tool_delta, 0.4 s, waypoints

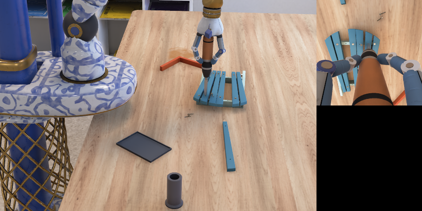R 168 726 1652, -5 100 -6, -77 0 64, 29, tips 0 -23 146, 22 11 147, -16 12 145. Base. Camera 903, 0 48 88, 100 0 0

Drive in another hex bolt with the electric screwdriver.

R500500506499501500485t500523488i471481480m523485484 B500500500
